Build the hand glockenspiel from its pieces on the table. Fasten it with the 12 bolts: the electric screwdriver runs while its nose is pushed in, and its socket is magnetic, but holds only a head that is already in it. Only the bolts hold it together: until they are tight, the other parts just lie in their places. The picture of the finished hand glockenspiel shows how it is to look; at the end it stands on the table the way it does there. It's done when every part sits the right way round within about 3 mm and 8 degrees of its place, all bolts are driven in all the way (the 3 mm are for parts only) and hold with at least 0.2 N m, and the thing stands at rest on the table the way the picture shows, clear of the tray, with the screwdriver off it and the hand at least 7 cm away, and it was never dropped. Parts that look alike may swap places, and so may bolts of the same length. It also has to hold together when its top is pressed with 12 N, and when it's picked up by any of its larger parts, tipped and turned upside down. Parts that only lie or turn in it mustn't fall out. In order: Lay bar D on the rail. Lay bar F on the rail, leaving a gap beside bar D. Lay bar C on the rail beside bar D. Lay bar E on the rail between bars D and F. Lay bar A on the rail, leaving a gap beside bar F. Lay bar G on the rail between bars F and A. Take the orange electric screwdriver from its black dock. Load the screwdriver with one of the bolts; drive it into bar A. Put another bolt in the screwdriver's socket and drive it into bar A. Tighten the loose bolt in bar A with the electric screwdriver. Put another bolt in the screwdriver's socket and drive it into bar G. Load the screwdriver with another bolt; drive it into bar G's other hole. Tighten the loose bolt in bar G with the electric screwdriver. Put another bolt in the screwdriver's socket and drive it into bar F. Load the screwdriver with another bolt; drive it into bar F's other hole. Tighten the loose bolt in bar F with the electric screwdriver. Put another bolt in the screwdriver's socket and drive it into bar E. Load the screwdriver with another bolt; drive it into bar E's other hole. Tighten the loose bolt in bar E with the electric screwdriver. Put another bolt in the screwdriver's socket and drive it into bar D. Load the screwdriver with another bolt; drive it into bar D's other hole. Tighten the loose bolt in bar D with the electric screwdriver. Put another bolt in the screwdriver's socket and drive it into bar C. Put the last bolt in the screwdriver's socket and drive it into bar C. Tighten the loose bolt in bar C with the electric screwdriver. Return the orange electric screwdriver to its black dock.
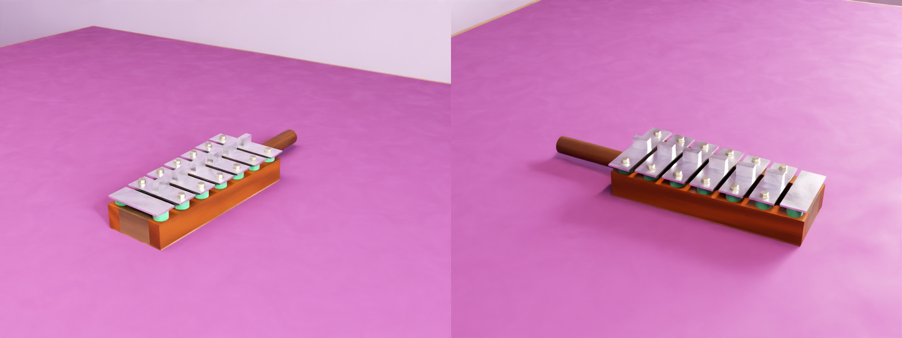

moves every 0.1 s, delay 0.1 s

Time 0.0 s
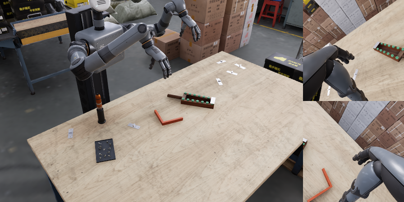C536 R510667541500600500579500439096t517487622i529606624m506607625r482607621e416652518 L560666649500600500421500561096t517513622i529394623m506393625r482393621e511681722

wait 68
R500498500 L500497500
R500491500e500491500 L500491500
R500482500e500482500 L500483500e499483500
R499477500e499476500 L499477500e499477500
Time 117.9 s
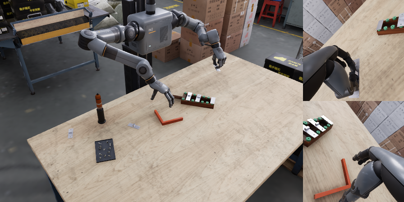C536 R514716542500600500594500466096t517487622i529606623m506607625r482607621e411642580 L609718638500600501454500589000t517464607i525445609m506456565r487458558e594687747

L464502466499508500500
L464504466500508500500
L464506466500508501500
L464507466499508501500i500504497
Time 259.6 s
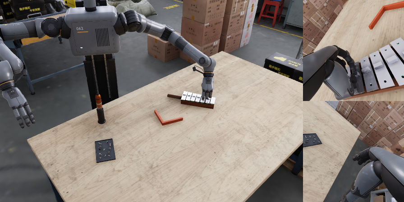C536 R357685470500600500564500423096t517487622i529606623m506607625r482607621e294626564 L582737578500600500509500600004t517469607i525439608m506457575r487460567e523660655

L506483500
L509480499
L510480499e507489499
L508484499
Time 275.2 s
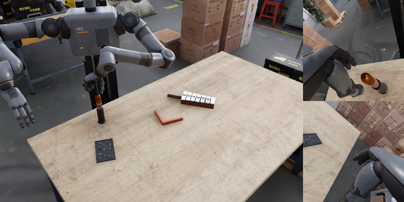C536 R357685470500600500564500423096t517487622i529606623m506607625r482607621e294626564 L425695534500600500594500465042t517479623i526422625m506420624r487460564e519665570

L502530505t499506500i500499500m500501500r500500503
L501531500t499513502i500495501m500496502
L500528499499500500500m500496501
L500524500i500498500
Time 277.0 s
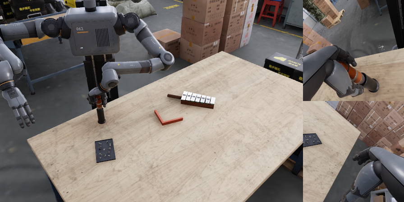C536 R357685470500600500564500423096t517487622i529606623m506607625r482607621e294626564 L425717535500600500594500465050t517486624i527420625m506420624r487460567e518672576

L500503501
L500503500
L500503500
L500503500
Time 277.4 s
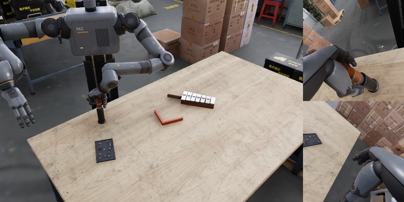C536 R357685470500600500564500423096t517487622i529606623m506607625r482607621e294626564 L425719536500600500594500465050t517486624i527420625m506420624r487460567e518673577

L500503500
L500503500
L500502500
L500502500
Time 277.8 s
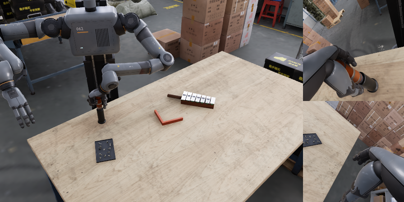C536 R357685470500600500564500423096t517487622i529606623m506607625r482607621e294626564 L425720536500600500594500465050t517486624i527420625m506420624r487460567e518673577

L500503500
L500503500
L500500500
hold
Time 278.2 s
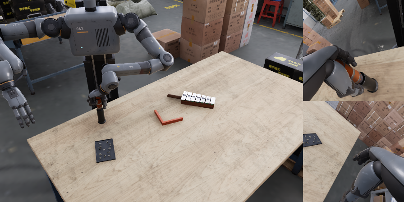C536 R357685470500600500564500423096t517487622i529606623m506607625r482607621e294626564 L425720536500600499594500465050t517486624i527420625m506420624r487460567e517673577

L501500500
hold
hold
hold
hold
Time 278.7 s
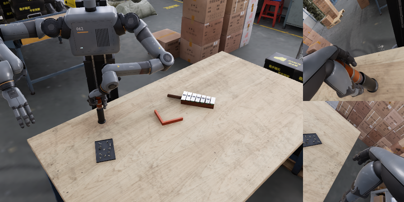C536 R357685470500600500564500423096t517487622i529606623m506607625r482607621e294626564 L425720536500600500594500465049t517486624i527420625m506420624r487460567e518673577

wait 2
Lt500497500i500502500m500502500
Lt500494500i500505500m500505500
hold
Lt500495500i500505500m500505500
Lt500497499i500501500m500501500
Lt501491498i500505499m500504499r500500498
Lt501484496i499508498m500507498r500500497
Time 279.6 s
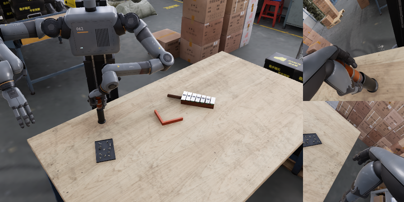C536 R357685470500600500564500423096t517487622i529606623m506607625r482607621e294626564 L425720536500600500594500465037t517479624i526426625m506426624r487460567e518673577

Lt502477494i499512498m500511497r500500497
Lt503471490i499513497m500513496r500500497
Lt503474491i499509498m500508497r500500497
Lt502479494m500507499r500500497
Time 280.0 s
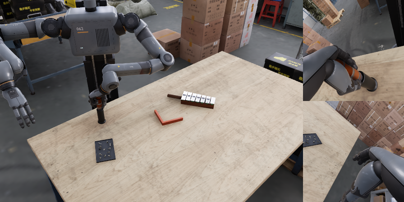C536 R358685470500600500564500423096t517487622i529606623m506607625r482607621e294626564 L425720535500600499594500465022t517473622i525434623m506434622r487460563e518673577

L498501501t502482495i500506499m500505499r500500497
Lt501485496i500505499m500504499r500500497
L498500501t501488498i500502500m500501500
Lt501489498r500499498
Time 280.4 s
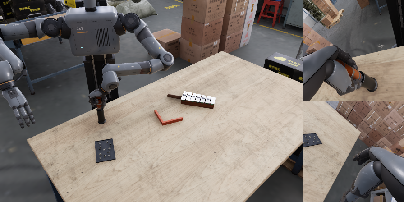C536 R357685470500600500564500423096t517487622i529606623m506607625r482607621e294626564 L425720535500600499594500465023t517473623i525434624m506434623r487460559e518673577

Lt502479493i499507498m500506498
L498501501t503469488i499512496m500511496r500498499
hold
Lt503468487i499514496m500513495r500499499
hold
L498500501
hold
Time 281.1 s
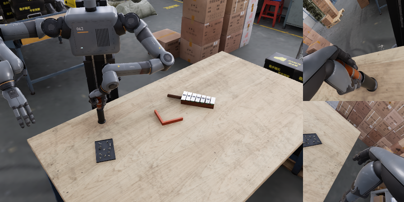C536 R357685470500600500564500423096t517487622i529606623m506607625r482607621e294626564 L425720535500600499594500465021t517473623i525435624m506434623r486457556e518673577

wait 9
L498498501
L498492501t504468488
L498483501
L499474500t505468487
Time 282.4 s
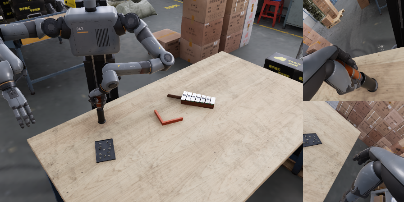C536 R357685470500600500564500423096t517487622i529606623m506607625r482607621e294626564 L425717536500600500594500465021t516472623i525434624m506434623r486457556e518672576

L500470500
L499469500
L499470501
L500470501
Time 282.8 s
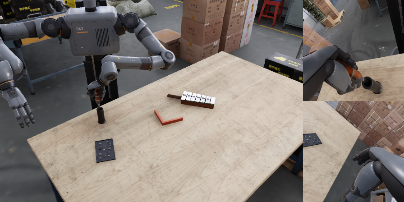C536 R357685470500600500564500423096t517487622i529606623m506607625r482607621e294626564 L425704536500600499594500465021t517472623i525434624m506434623r486457556e519668573

L500473500
L500480500
L500487500
hold
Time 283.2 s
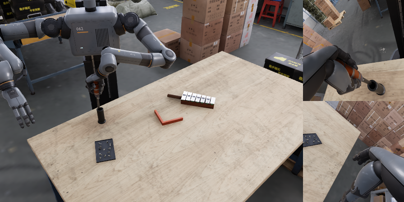C536 R357685470500600500564500423096t517487622i529606623m506607625r482607621e294626564 L425695536500600499594500465021t517472623i525434624m506434623r486457556e520665571

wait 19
Li499515495
hold
hold
hold
hold
hold
hold
hold
hold
hold
hold
hold
hold
hold
hold
Lt505468487
L501498500
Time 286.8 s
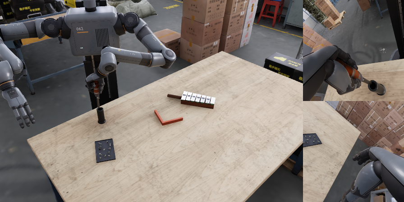C536 R357685470500600500564500423096t517487622i529606623m506607625r482607621e294626564 L425695536500600500594500465021t517472623i525434624m506434623r486457556e520665571

L504497496
L508494491
L512491485
L516489481
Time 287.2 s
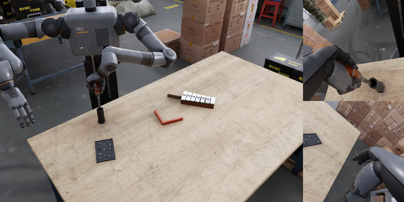C536 R357685470500600500564500423096t517487622i529606623m506607625r482607621e294626564 L428693532500600500594500465021t517472623i525434624m506434623r486457556e520664570

L517488480
L517488481
L513491485
L509493489
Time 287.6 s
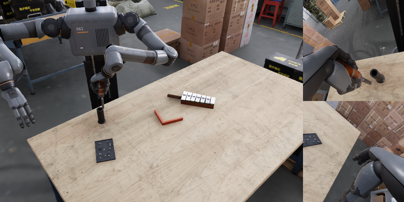C536 R357685470500600500564500423096t517487622i529606623m506607625r482607621e294626564 L435688524500600500594500465021t517472623i525434624m506434623r486457556e522660569

L504496495
L501498499
L500499500
hold
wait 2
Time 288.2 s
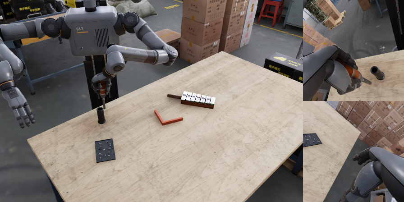C536 R357685470500600500564500423096t517487622i529606623m506607625r482607621e294626564 L436687522500600500594500465021t517472623i525434624m506434623r486457556e522660569

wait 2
B500500501
R503500499 L502499501500499500500 B500500508
R511500497500498500500 L507499502500498500500 B500500520
R521499493500496500500 L514499504500496500500 B500500535
R529499492500495500500 L520500505500495500500 B500500547
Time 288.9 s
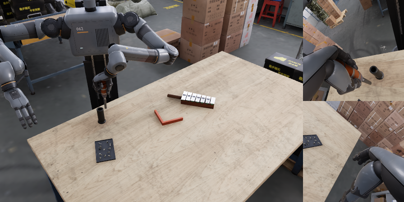C536 R366685467500600500568500427096t517487622i529606623m506607625r482607621e299630554 L441687524500600500596500471021t517472623i525434624m506434623r486457556e526659577

R532499493500494501500 L520500506500495501500 B500500556
R528500496500495501500 L517500507501495501500 B500500563
R522499498499496500500 L512499508501496500500e509494514 B500500569
R517499500499497500500 L509498507500497499500 B500500574
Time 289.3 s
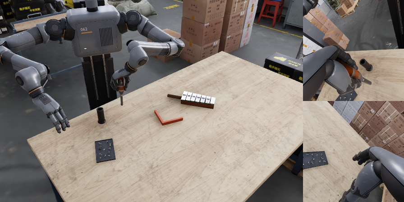C536 R406685460500600500584501446096t517487622i529606623m506607625r482607621e320637528 L465688534499600500600501496021t517472623i525434624m506434623r486457556e536658607

R513499501500498500500 L507498506500497499500 B500500577
R510500501500498500500 L505499504500498500500 B500500577
Lt504469487 B500500574
R498500501e498495501 L499499500 B500500570
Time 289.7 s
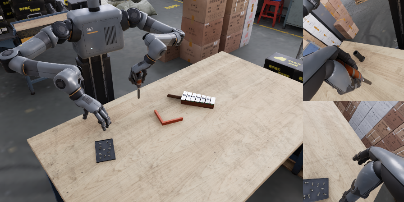C536 R449685464499600500596501470096t517487622i529606623m506607625r482607621e348639507 L486687551500600500598500522021t517472623i525434624m506434623r486457556e536657639

R491499499500502499500 L496499497500501500500 B500500563
R486499497500503499500 L493499494500503500500 B500500555
R482500494500503500500 L492499491500504500500 B500500544
R479500491500504500500 L491499488500504499500 B500500533
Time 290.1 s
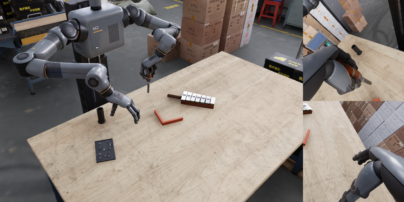C536 R473685472500600500599500486096t517487622i529606623m506607625r482607621e364636499 L496687564499600500593501537021t517472623i525434624m506434623r486457556e531657656

R476500490500505500500 L490499486500504499500 B500500521
R473500489500505500500 L488498485500505500500 B500500509
R472500490500505500500 L488499486500505500500
R477500492500504500500 L491499488500504500500
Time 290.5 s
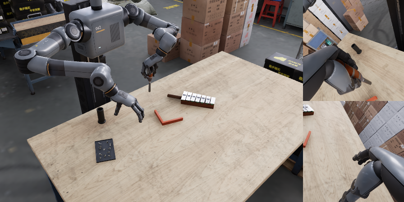C536 R471685471500600499599500484096t517487622i529606623m506607625r482607621e360629500 L496687562500600500593500536021t517472623i525434624m506434623r486457556e530658652

R486500495500502500500 L494499493t503469488
R494500498501501500500 L498499497499501500500
hold
hold
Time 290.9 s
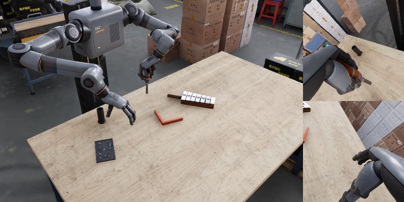C536 R465685469500600500598500481096t517487622i529606623m506607625r482607621e357626502 L493688559500600500595500532021t517472623i525434624m506434623r486457556e530659649

hold
hold
hold
hold
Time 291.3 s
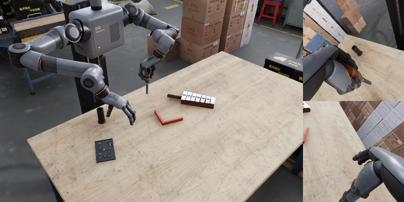C536 R465685469500600500598500481096t517487622i529606623m506607625r482607621e357626502 L493687559500600500595500532021t517472623i525434624m506434623r486457556e530659649

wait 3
Rm500498500
Rm500481499r501490501
Rm500456486r504458495
Ri500499500m500445464r505437468
Rm500458457r504448449 Lt504469488
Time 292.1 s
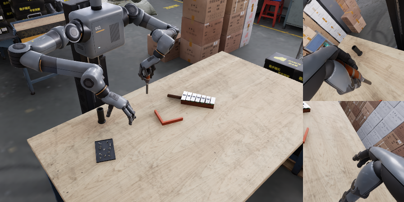C536 R465685469500600500598500481086t517487622i529606623m506574618r485578620e357626502 L493688559500600500595500532021t517472623i525434624m506434623r486457556e530659649

Rm500481469r501476454
Rr500496476
Rm500498494r500500492
Rm500500495r500500497
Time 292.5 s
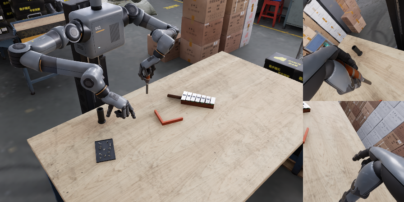C536 R465685469500600500598500481071t517487622i529605624m506544579r487540569e357626502 L493687559500600500595500532021t517472623i525434624m506434623r486457556e530659649

hold
hold
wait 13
Lt505469488
hold
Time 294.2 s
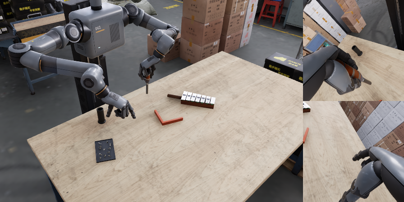C536 R465685469500600500598500481071t517487622i529605624m506544575r487540567e357626502 L493687559500600500595500532021t517472623i525434624m506434623r486457556e530659649

hold
hold
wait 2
Lt503469488
hold
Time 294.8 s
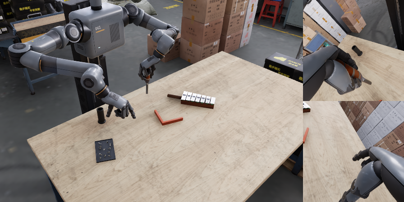C536 R465685469500600500598500481071t517487622i529605624m506544575r487540567e357626502 L493687559500600500595500532021t518472623i525434624m506434623r486457556e530659649

hold
hold
R497502500500501500500t500503501i500498501 L500499498500498500500
R493507500500503500500 L501499495500495500500
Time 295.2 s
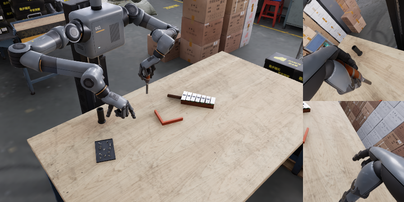C536 R465685469500600500598500481071t517487622i529605624m506544575r487540567e357626502 L493687559500600500594500533021t517472623i525434624m506434623r486457556e530659649

R487513501500505500500t500505501i499490501 L503499490500490500500
R482519502500507500500t500509501i499485500 L504499485500485500500
R477526502500510500500t500511501i499487498 L505499481500481500500
R472531501499512500500t500512497i499489491 L506499478499478500500
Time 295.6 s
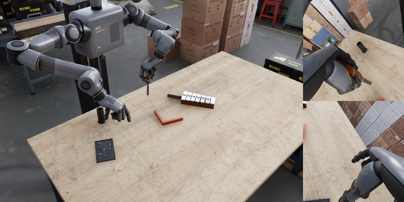C536 R459692469500600500596500472056t517495624i528592625m506544575r487540567e352622505 L495688554500600500587500549021t517472623i525434624m506434623r486457556e530659648

R468534501500513500500t500512492i499488485 L507498475499476500500
R467535502500514500500t500512486i499489487 L507498474500474500500
R468535504500514500500t500511487i499490493 L507499474500473499500
R469535504500513500500t500510491i499490498 L508499473499473499500
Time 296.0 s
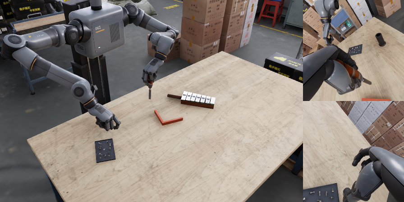C536 R445707470500600500588500453032t517512614i527576610m506544575r487540567e347619509 L498687543500600500563500578021t517472623i525434624m506434623r486457556e529660645

R471531503500512500500t500510496i499488499 L508499473499474500500
R475527503500511500500t500510499i499488500 L507499474499474500500
R481521502499509500500t500511500i500495500 L507499474499474499500
R486514501499506500500i500496500 L508498474499474499500
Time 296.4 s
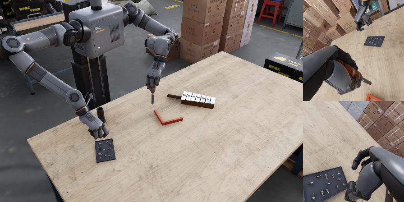C536 R433720472500600500579500438013t517524608i525563609m506544575r487540567e342625513 L502688531500600500528500596021t517472623i525434624m506434623r486457556e527663638

R492508500500503500500t500506500 L507498476500476500500
R497503500t500496499i500497499 L506499480500480500500
Rt500502497i499492496m500500498r500500498 L504499484499484499500
Rt501509495i499487493m500500497r500500497 L503499489499488499500
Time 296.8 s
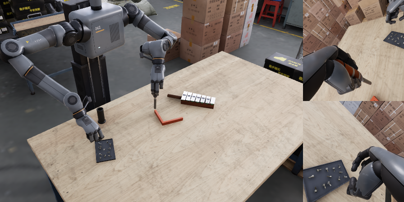C536 R430723471500600500576500435007t517528607i525560608m506544575r487540567e340627514 L505687521500600500495500600021t517472623i525434624m506434623r486457556e524664629

Rt502513495i499488493m500500497r500500497 L502498493500493499500
Rt501509497i499494497m500500497r500500497 L501498497500497499500
R500500500500501500500t499496503i501511506m500500503r500500503
Rt499496503
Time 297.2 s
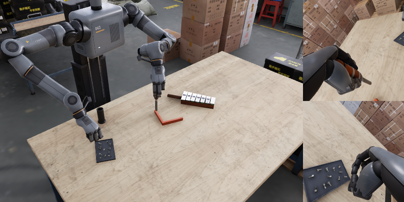C536 R430723471500600500576500435000t518537604i524550604m506544571r487540563e340627514 L505687519501600500486500599021t517472623i525434624m506434623r486457556e524664627

R500500501500500500500t499495503r500500503
hold
Rt500499501
hold
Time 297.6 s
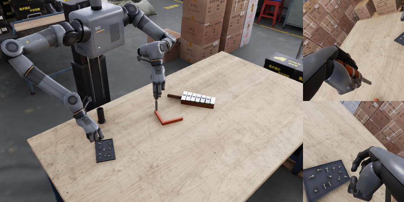C536 R430723471500600500576500434004t517532608i525560609m506544575r487540567e340627514 L505687519501600500486500599021t517472623i525434624m506434623r486457556e524664627

hold
hold
hold
R500499500
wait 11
Lt503469488
hold
hold
hold
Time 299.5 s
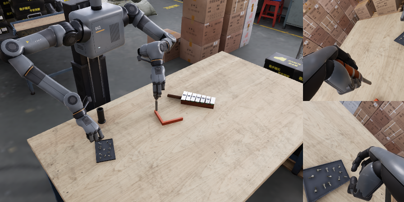C536 R430723471500600500576500434004t517532608i525560609m506544575r487540567e341627514 L505687519501600500486500599021t517472623i525434624m506434623r486457556e524664627

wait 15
Lt504469488
hold
hold
R501502501500501500500
R505506503499503499500
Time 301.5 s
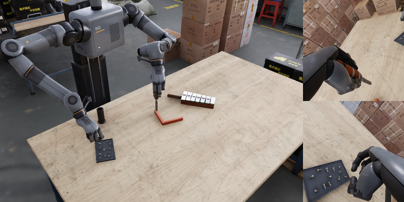C536 R430724472500600500575500434004t517532608i525560609m506544575r487540567e340628514 L505687519501600500486500599021t517472623i525434624m506434623r486457556e524664627

R509511505499506497500
R514517506498509496500
R517522508497512496500
R519525510497513495500
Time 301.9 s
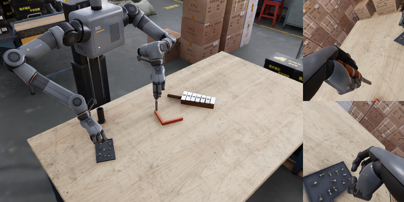C536 R436731474504600497566495425004t517532608i525560609m506544575r487540567e339647518 L505687519501600500486500599021t517472623i525434624m506434623r486457556e524664627

R518525509497512496500
R513523507498508497500
R507520504499504498500 Lt505469488
R502517501
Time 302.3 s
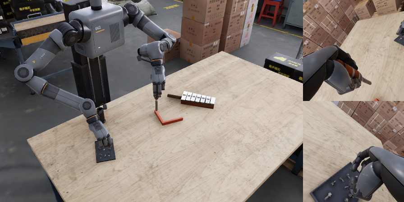C536 R442741477509599494555490417004t517532608i525560609m506544575r487540567e343665525 L505687519501600500486500599021t517472623i525434624m506434623r486457556e524664627

R500512500
hold
R500501501
hold
